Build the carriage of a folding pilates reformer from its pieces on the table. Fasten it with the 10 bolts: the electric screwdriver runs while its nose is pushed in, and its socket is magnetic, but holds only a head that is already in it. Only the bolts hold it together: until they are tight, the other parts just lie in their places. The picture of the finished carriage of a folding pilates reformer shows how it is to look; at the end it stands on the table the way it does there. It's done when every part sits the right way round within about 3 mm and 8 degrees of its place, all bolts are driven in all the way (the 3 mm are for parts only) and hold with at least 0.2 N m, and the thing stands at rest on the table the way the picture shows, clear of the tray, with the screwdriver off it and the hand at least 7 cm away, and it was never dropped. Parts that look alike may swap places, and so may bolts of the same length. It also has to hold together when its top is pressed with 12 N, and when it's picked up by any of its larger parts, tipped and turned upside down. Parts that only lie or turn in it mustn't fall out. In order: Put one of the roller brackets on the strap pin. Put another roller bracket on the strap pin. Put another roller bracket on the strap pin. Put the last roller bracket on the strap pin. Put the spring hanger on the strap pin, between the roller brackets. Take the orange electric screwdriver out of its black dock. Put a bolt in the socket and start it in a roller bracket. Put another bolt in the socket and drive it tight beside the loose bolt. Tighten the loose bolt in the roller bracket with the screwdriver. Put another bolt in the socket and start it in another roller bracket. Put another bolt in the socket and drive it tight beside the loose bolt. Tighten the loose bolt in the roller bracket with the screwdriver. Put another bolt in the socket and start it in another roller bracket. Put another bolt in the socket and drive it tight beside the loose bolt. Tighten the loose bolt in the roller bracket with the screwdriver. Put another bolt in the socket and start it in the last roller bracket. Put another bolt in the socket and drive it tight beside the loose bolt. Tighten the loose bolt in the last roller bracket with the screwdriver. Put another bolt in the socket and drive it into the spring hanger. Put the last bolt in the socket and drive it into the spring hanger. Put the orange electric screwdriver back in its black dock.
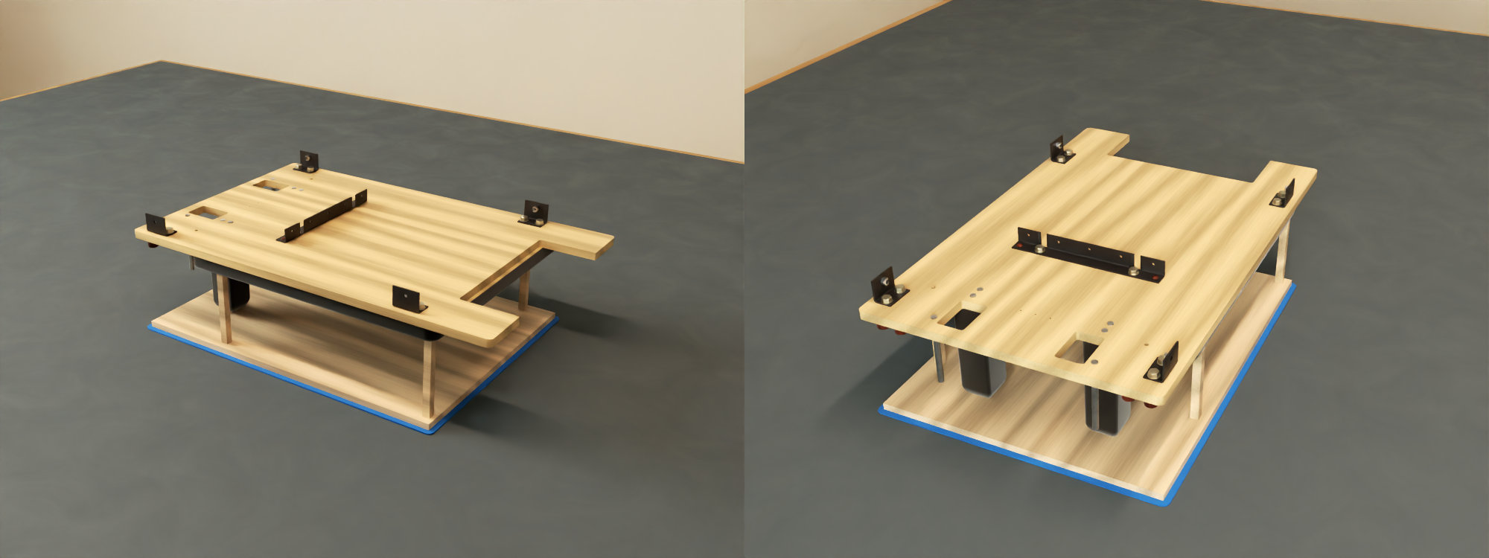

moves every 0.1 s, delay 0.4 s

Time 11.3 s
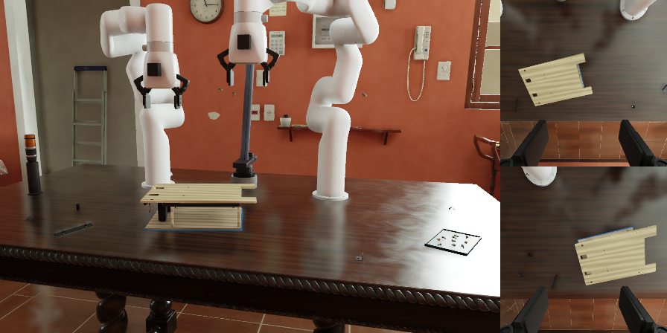C511 R434521562501600500597499477089e387465658 L497504541500600500597500477089e579460606

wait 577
R500500500500500500460
R496504499500504501460
R489511498501510502460
R478521498502518504460
R467529498502525506460
R460534497501531508460
R456536497500534509500
R455536497499535510500
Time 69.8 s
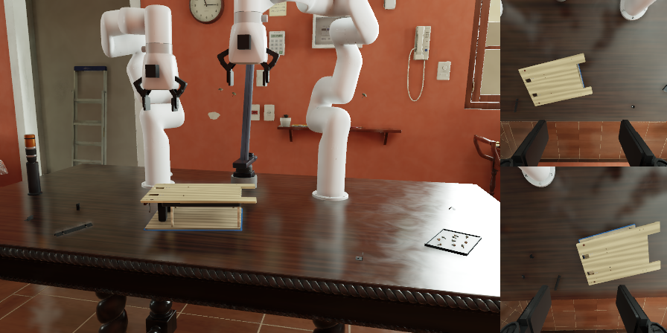C511 R431524561499600501595502468074e388464658 L497504541500600500597500477089e579460606

R454537496498535511500
R456537497497534511500
R456537497496534512500
R457537498494534512500
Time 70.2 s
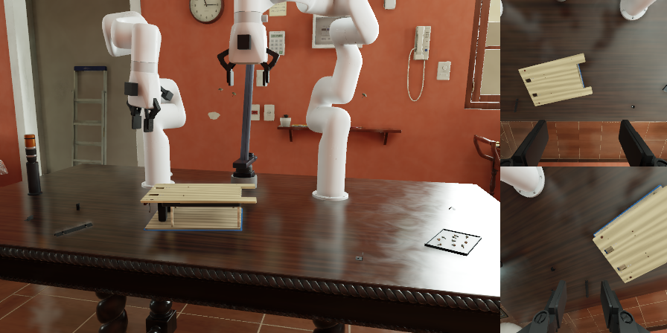C511 R414538560489599506570512430038e393463659 L498504541500600500597500477089e579460606

R457537499493534512500
R456536499493533513500
R458536497493531513500
R463534496492527511500
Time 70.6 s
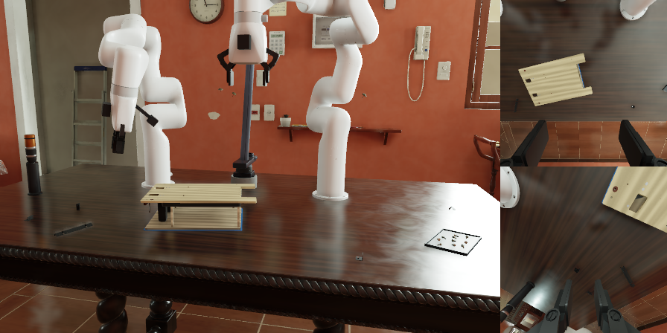C511 R395554559477597512525517405030e400461653 L497504541500600500597500477089e579460606

R468532497493522510500
R479529497495514507500
R489528498497507504500
R495523499498503502500
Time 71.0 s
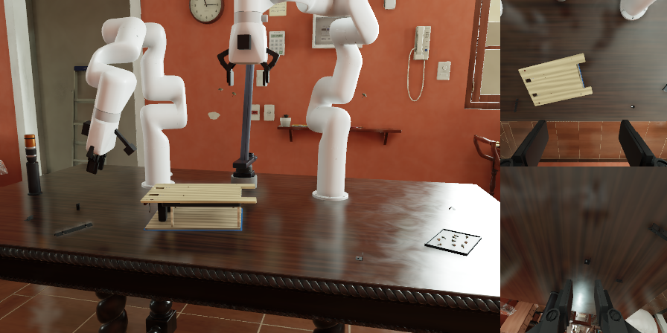C511 R377569559466593517476509403030e405460640 L497504541500600500597500477089e579460606

R499517499
R500509499
R501504500
hold
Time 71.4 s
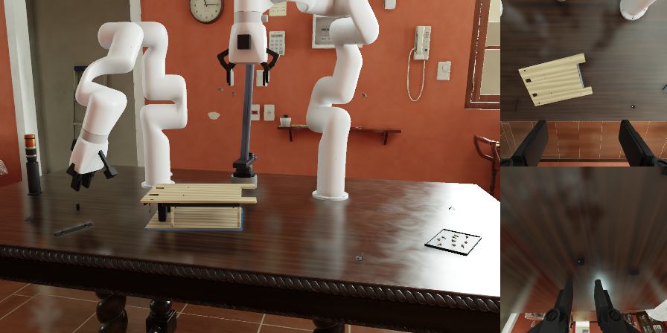C511 R369581559462591519457501410030e408461629 L497504541500600500597500477089e579460606

hold
hold
hold
hold
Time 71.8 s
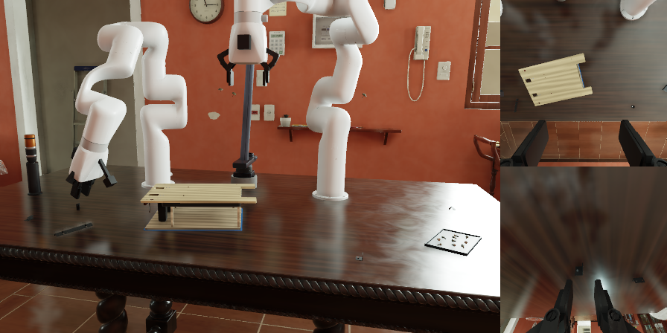C511 R369585559462590519457500410030e408461627 L497504541500600500597500477089e579460606

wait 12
R500500500500500500484
R499505501499498500500
R498512502499496500500
R498518504500495500500
R499520502500496500500
R500518502500497500500
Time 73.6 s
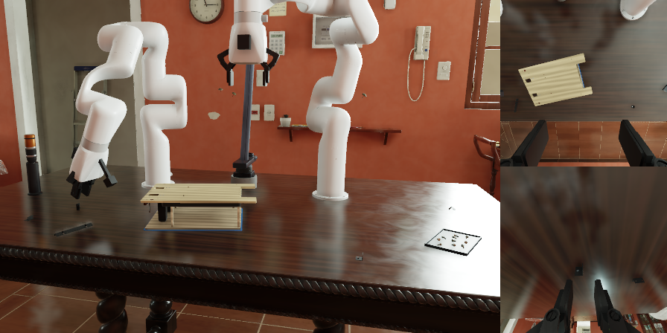C511 R369585559461591518458500409027e408461627 L497504541500600500597500477089e579460606

R500514500
R500507499
hold
hold
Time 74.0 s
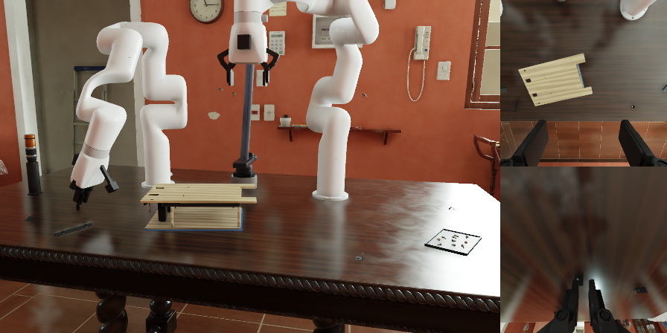C511 R368592560460591516463500407014e409463621 L497504541500600500597500477089e579460606

R500500500500500500494
hold
hold
hold
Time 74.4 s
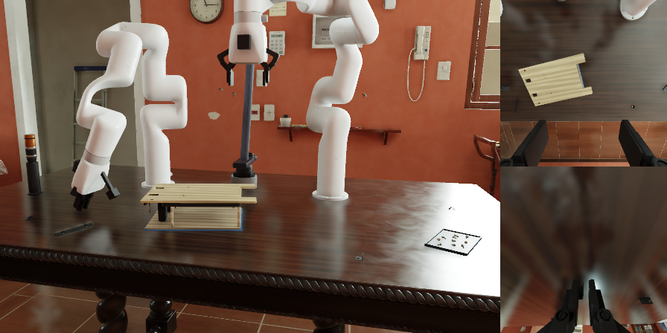C511 R368595560460591515464500407014e410463619 L497504541500600500597500477089e579460606

R500500500500500500495
hold
hold
hold
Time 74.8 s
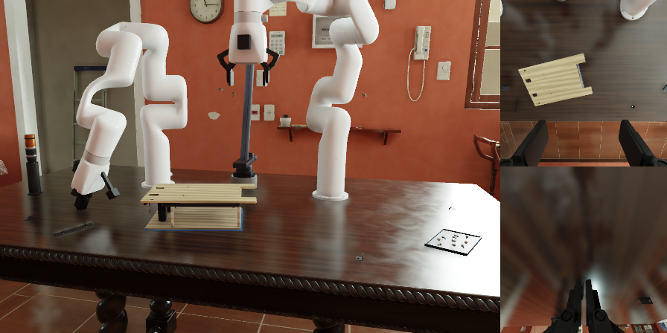C511 R368595560460590515464500407005e410463619 L497504541500600500597500477089e579460606

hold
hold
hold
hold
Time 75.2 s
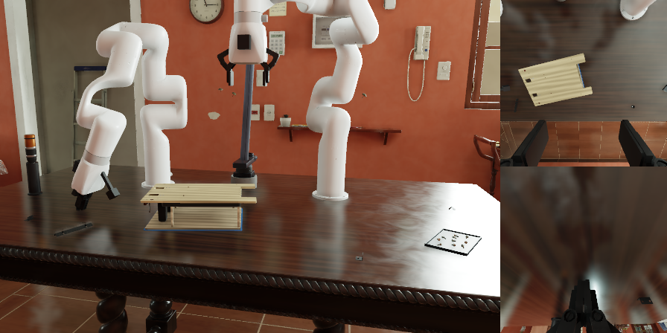C511 R368595560460590515464500407001e410463619 L497504541500600500597500477089e579460606

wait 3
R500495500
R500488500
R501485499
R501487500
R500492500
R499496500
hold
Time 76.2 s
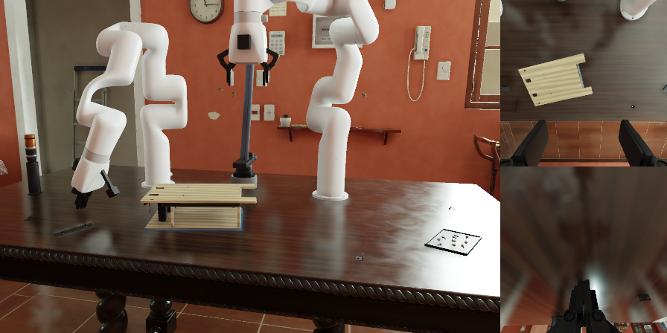C511 R368592560460591515464499407001e409462623 L497504541500600500597500477089e579460606

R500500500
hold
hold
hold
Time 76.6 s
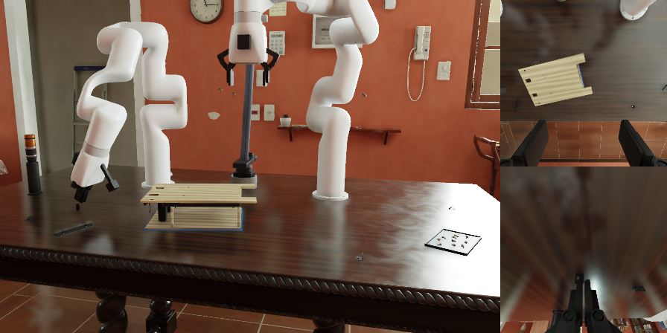C511 R368589560460591515464500407000e408462625 L497504541500600500597500477089e579460606

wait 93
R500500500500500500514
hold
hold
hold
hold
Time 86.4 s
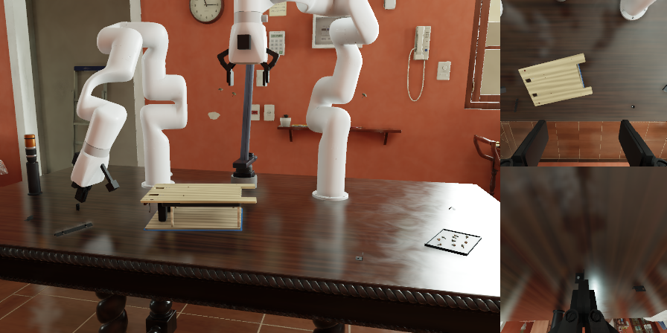C511 R368589560460591515464500407000e408462625 L497504541500600500597500477089e579460606

hold
hold
hold
hold
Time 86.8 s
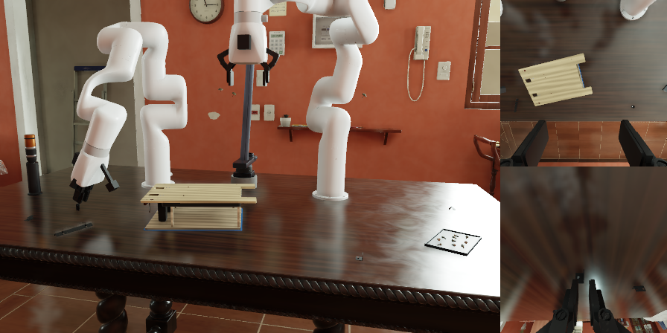C511 R368589560460591515464500407014e408462625 L497504541500600500597500477089e579460606

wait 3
R500504499
R499509498
R499512499
R499512499
R501511500
R501508500
R501504500
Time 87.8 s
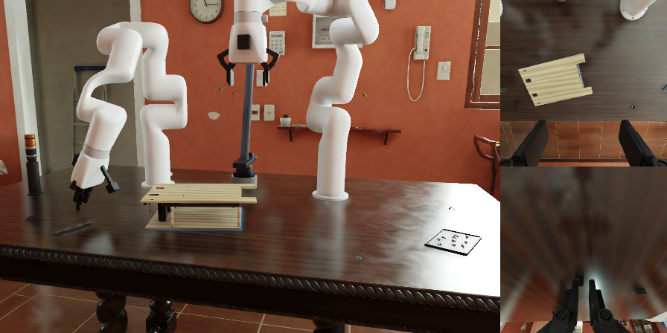C511 R368591559460590515464500407014e409463622 L497504541500600500597500477089e579460606

R501502500
hold
hold
hold
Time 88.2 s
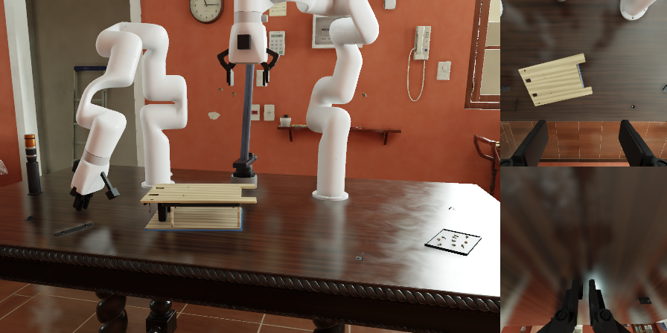C511 R368595559460590515464500407014e410464618 L497504541500600500597500477089e579460606

R500500500500501500494
hold
hold
hold
R500500500500500500495
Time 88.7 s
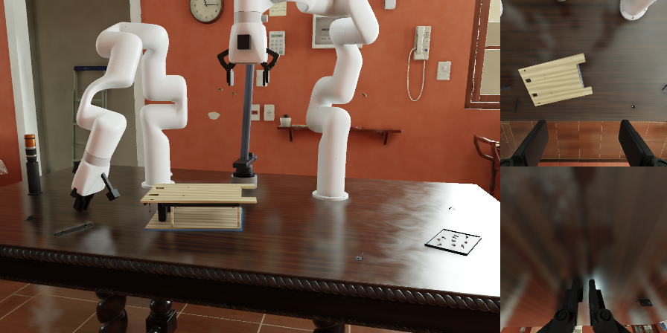C511 R369595559460590515464500407014e410464618 L497504541500600500597500477089e579460606

hold
hold
hold
hold
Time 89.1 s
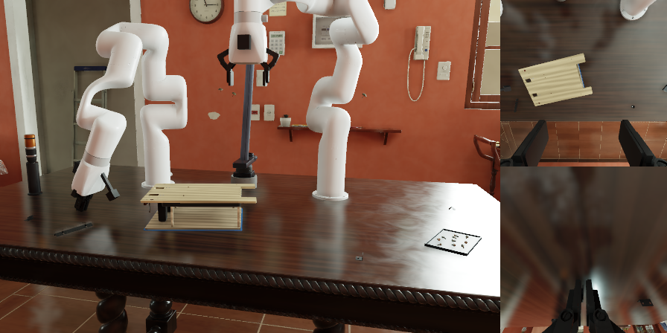C511 R369596559460590515463500407004e410464618 L497504541500600500597500477089e579460606

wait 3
R500498500
R500492500
R500485500
R500484500
R500488500
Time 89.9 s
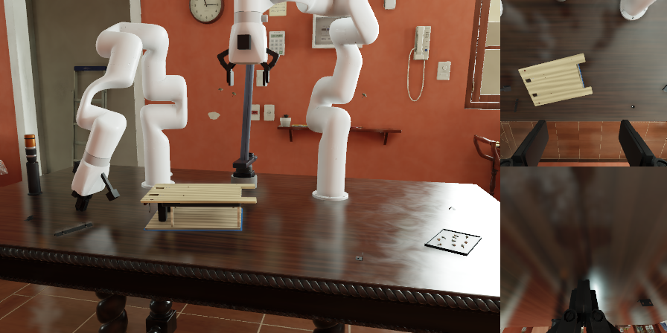C511 R369595559460590516463500407001e410464618 L497504541500600500597500477089e579460606

R500494500
hold
R500499500
hold
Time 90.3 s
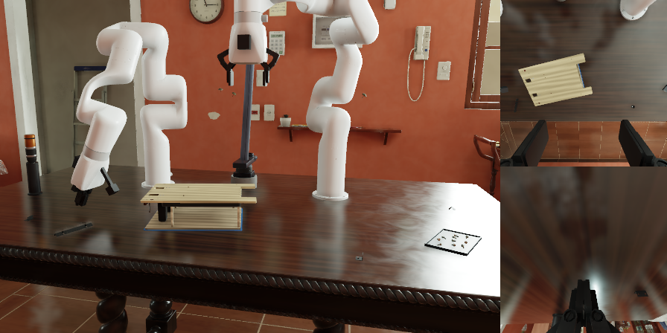C511 R368590559460591515463500407001e409462624 L498504541500600500597500477089e579460606

hold
hold
hold
hold
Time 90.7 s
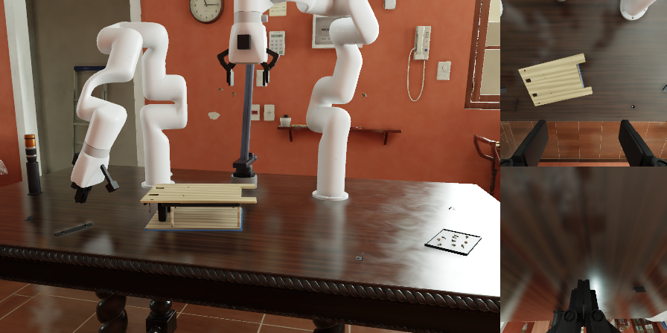C511 R369589559460590515463500407001e409462624 L497504541500600500597500477089e579460606

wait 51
L500500500500500500460
R501493500 L498502500500495502460
R502484500 L496506501501489504460
R507477497498502498500 L493511501503480507500
R514478497496507495500 L489514501504473509460
R526478494493512492500 L486517501506466511461
R536480493491517489500 L485519502508464512500
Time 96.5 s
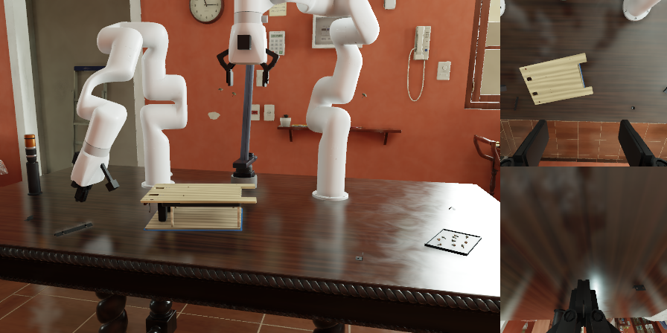C511 R369586559460591515463499407001e408461628 L497505541497600501599503485081e580460606

R545482492491521487500 L486520502510463512500
R550482492491525485500e492500519 L486520502512463512500
R553481490492526484500 L485519502513463511500
R553479489493526483500 L485518502515464511500
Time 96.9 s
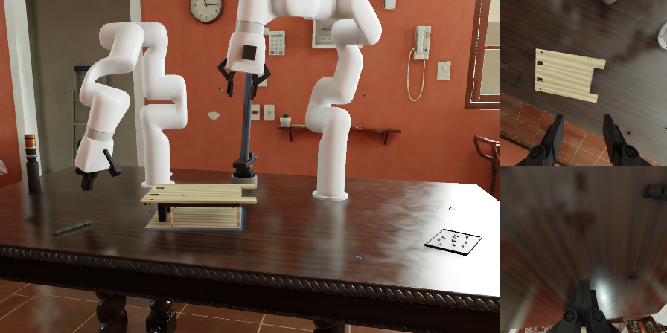C511 R379577557472595511449495414001e406460637 L491512542482598505594516530044e582460609

R555477489494526482500 L485519502517464511500
R553475490496527481500 L486519501519465511500
R552476490498526481500 L486519502521466510500
R553476490499526481500 L486520502522466510500
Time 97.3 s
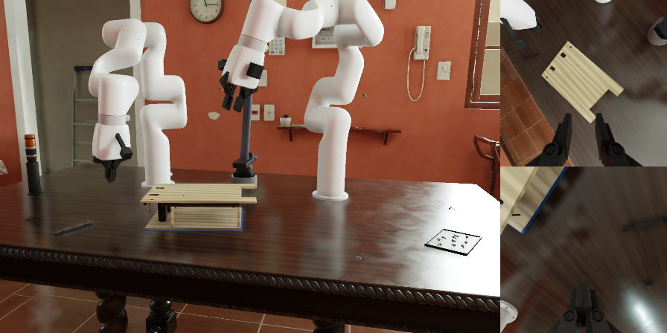C511 R399569553495600505421500438001e404460644 L485520543464593509563517576032e584461611

R553478491501525480500 L486520502523468509500
R552477490502525480500 L486520502525469509500
R548479490504523481500 L486519501526470508500
R544480489504521482500 L486519502528471508500
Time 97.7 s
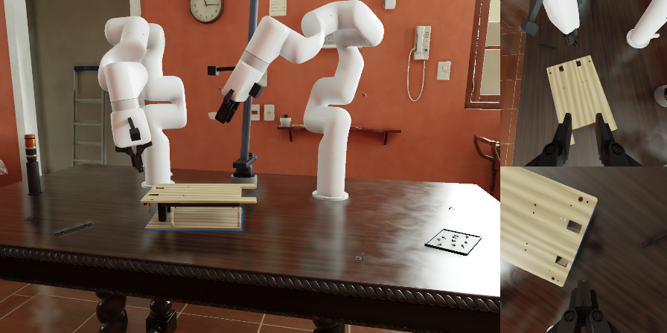C511 R421559549521598497406519471001e402460649 L479528544447584513518496598032e584461612

R535485491504516485500 L487517502527475508500
R529487494504513487500 L488516501525478507500
R522489495503510490500 L490513500522482506500
R515494496502506494500 L493511500518486504500
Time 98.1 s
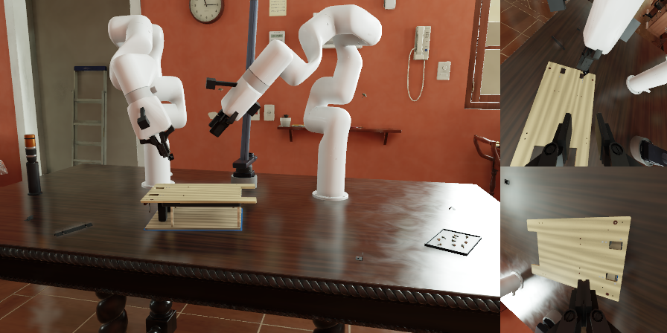C511 R441550544544589490411545503001e402460649 L473536545432572517478459589032e581460609

R509497498501503497500 L495507499513490503500
L496505501509494502500
R500500500 L498503500505496501500
hold
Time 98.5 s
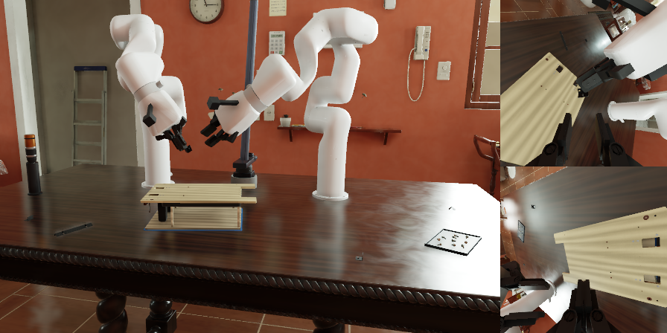C511 R451546542555583487419556518001e402460648 L469541545423561519461432562032e577460606

hold
hold
hold
hold
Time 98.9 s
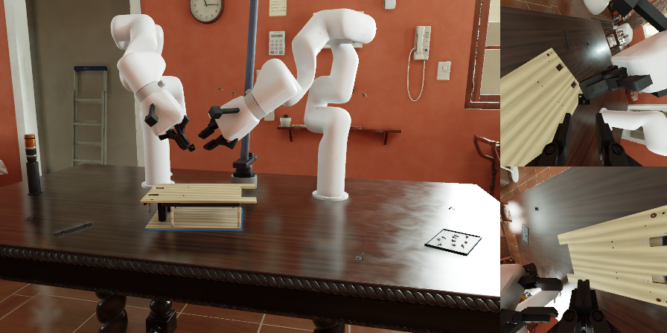C511 R452546542555582486420557519001e402460648 L468543545421558519459426553032e575460605

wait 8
L498501500500500501500
L494505501
L490509502499499501500
L488509502
L489507502499500501500
L491505501
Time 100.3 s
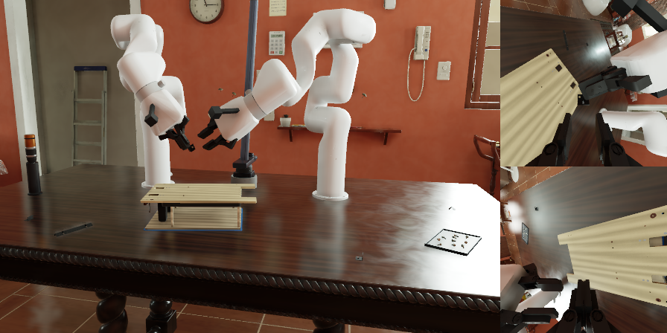C511 R452546542555582486420557519001e402460648 L467543545420557519459426553032e574459604

L494505502
hold
hold
hold
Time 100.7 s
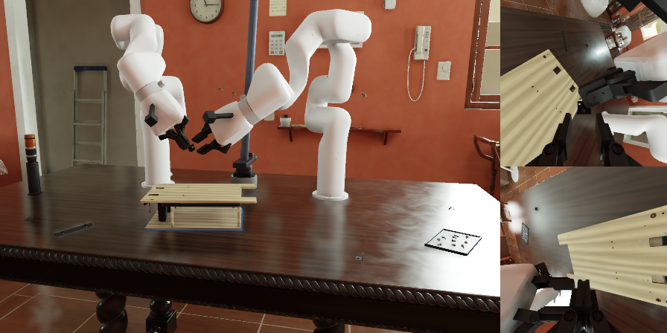C511 R452546542555582486420557519001e402460648 L462547546419557518460426554032e570459602

hold
hold
L500500500500500500492
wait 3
L500500500500500500487
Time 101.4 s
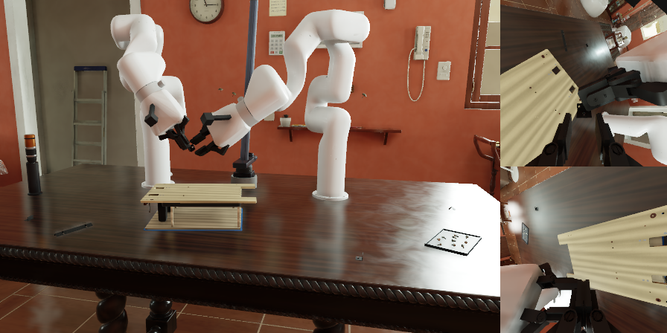C511 R452546542555582486420557519001e402460648 L461547546419556518460426554032e570459602

hold
hold
hold
L500500500500500500492
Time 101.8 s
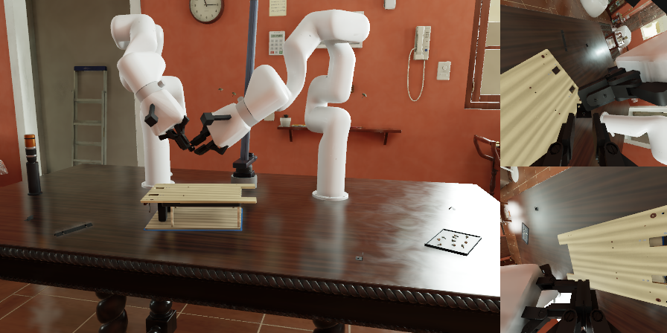C511 R452546542555582486420557519001e402460648 L461547546419556518460426554019e570459602

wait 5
R500500500501500500507
hold
R500500500500500500514
R500500500500500500507
hold
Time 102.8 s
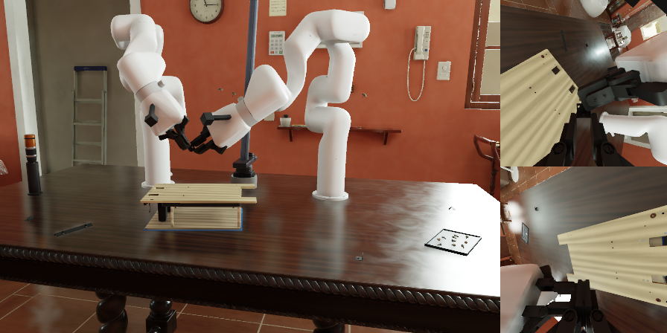C511 R452546542555582487420557519001e402460648 L461547546419556518460426554019e570459602

hold
hold
hold
R499498500
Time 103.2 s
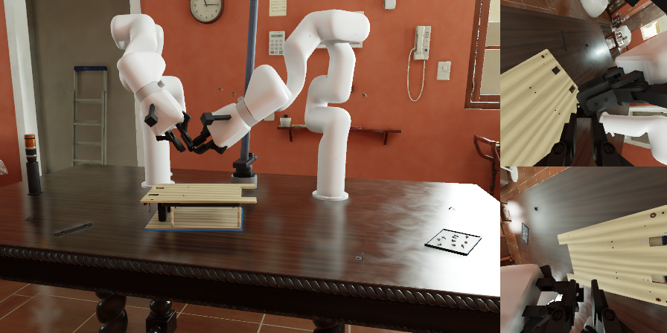C511 R452546542555582487420557519016e403460648 L461547546419556518460426554019e570459602

R497496501
R495492501
R494490502
R495491501
hold
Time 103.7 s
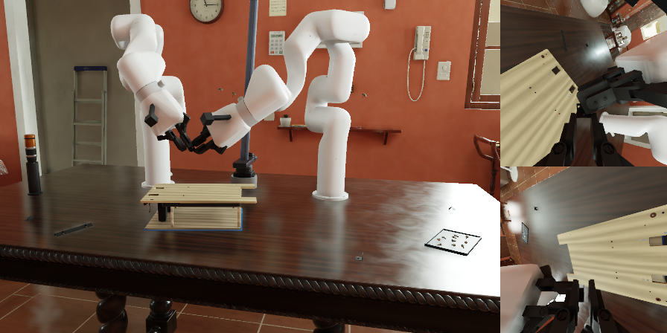C511 R452545542555582487420557519013e402460648 L461547546419556518460426554019e570459602

R499500500500500500500
hold
hold
hold
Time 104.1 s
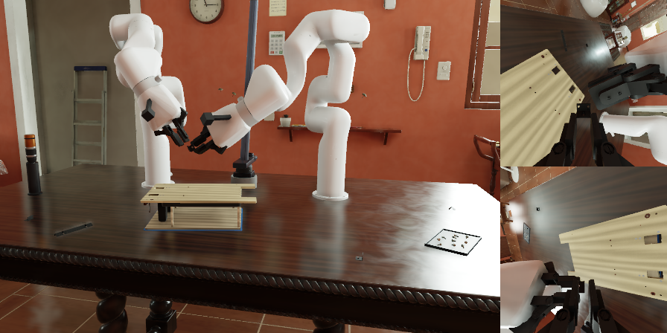C511 R450542543555582487420557519013e401460650 L461547546419556518460426554019e570459602

hold
R498498501 L502500500
R493492502 L506498500501499499500
R485488502499498502519 L510497501501498497500
R475492501497495505500 L511499504502497493500
R466503500496490509500e496501502 L510504509504495487500
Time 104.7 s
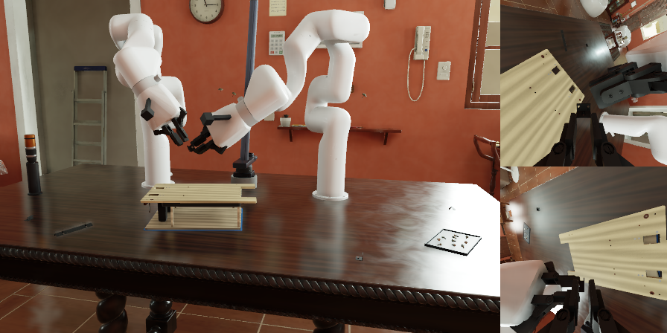C511 R449542543555582487420557519013e401460651 L462547547419556518460426554019e570459602

R456511497495485513500 L513510514506492481500
R450516495494481517500 L516514518506489476500
R448520495494479518500 L518515520505487473500
R447521496495478519500 L519514521505486472500
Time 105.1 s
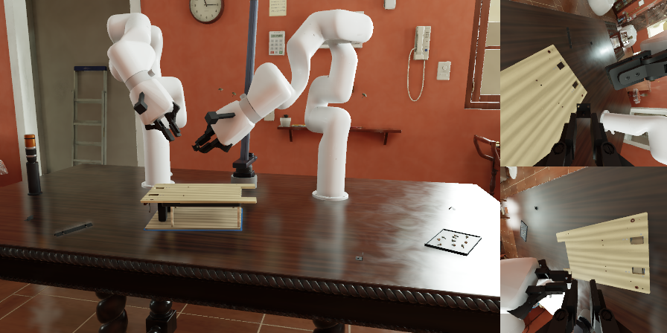C511 R440539543551585487415552511025e399461653 L466547548425564516450429549019e574459605

R446521496497477519500 L520515522504485472500
R445519496498477519500 L521517521503484473500
R443520495499477519500 L521516521501484474500
R441521495500477518500 L520514519499484475500
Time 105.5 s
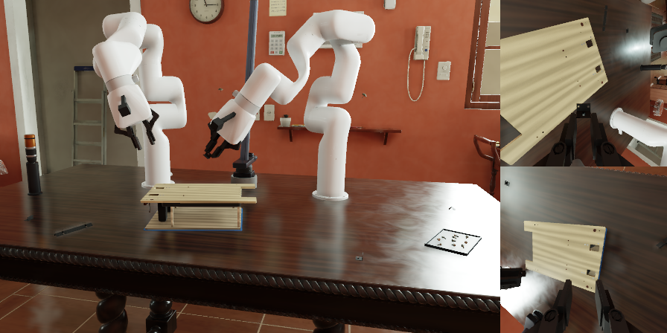C511 R418547542531595492406529481032e401460649 L473553556450586511420449533019e578460611

R443520495502476518500 L518515516498486478500
R444520497504476518500 L515518513498489482500
R447521496505475518500 L510522509499493489500
R445522496506476517500 L505522506500496494500
